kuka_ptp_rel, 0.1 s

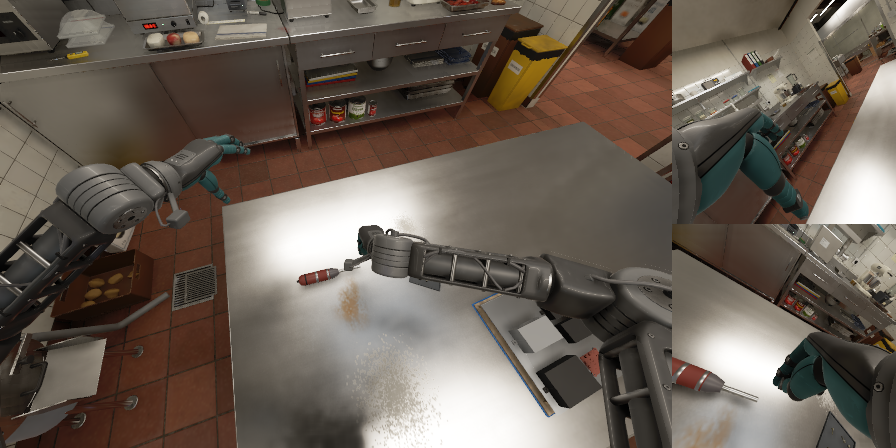R joints 77 39 -96 116 41 -72 79, 493 -67 878, -5 0 -100, 99 13 -5, 0, tips 15 48 122, 24 48 125, 5 47 123, -10 43 56. L joints 40 67 -29 125 52 -52 32, 567 243 1104, 43 -17 -88, -83 30 -47, 96, tips 15 12 123, 21 -106 124, 4 -106 125, -13 -107 122. Torso joints 325. Base. Head 3 59. Camera 228 3 1474, 51 2 -86, 4 -100 0

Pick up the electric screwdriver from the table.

R: PTP_REL {A1 -0.36, A2 -2.60, A3 0.26, A4 -0.50, A5 -0.28, A6 -1.27, A7 0.70}
R: SET_thumb({thumb_x -2.1, thumb_y -28.1, thumb_z 7.1})
R: SET_index({index_x 2.6, index_y 18.7, index_z 3.3})
R: SET_middle({middle_x 1.1, middle_y 18.1, middle_z 4.0})
R: SET_ring({ring_x 0.0, ring_y -2.0, ring_z 4.4})
